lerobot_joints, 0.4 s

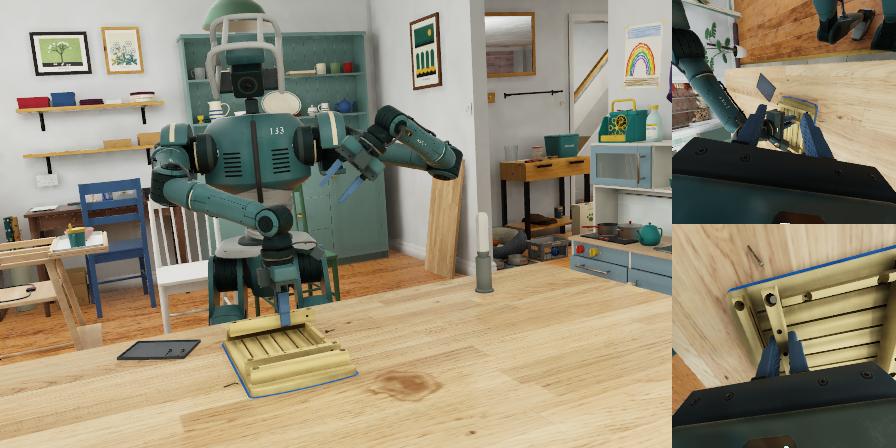R joints 80 -2 -102 52 -90 75 -48, 533 31 55, 0 0 -100, 97 23 0, 13. L joints 53 65 -36 120 116 -80 50, 376 174 299, 0 -71 -71, 0 71 -71, 48. Torso joints 382. Base. Camera 1755 25 447, -98 11 -16, 12 99 -8
{"right_j1.pos": 80.3, "right_j2.pos": -2.2, "right_j3.pos": -101.9, "right_j4.pos": 52.1, "right_j5.pos": -90.1, "right_j6.pos": 75.2, "right_j7.pos": -47.8, "right_grip.pos": 11, "left_j1.pos": 52.7, "left_j2.pos": 65.3, "left_j3.pos": -35.6, "left_j4.pos": 119.5, "left_j5.pos": 116.0, "left_j6.pos": -79.5, "left_j7.pos": 50.1, "left_grip.pos": 43, "t1.pos": 381.7, "forward.pos": 0.0, "left.pos": 0.0, "turn_left.pos": 0.0}

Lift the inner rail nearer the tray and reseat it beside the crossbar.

{"right_j1.pos": 79.3, "right_j2.pos": -2.7, "right_j3.pos": -102.3, "right_j4.pos": 50.9, "right_j5.pos": -90.6, "right_j6.pos": 74.3, "right_j7.pos": -48.3, "right_grip.pos": 0, "left_j1.pos": 52.7, "left_j2.pos": 65.3, "left_j3.pos": -35.6, "left_j4.pos": 119.5, "left_j5.pos": 116.0, "left_j6.pos": -79.5, "left_j7.pos": 50.1, "left_grip.pos": 43, "t1.pos": 381.7, "forward.pos": -0.1, "left.pos": 0.0, "turn_left.pos": 0.0}
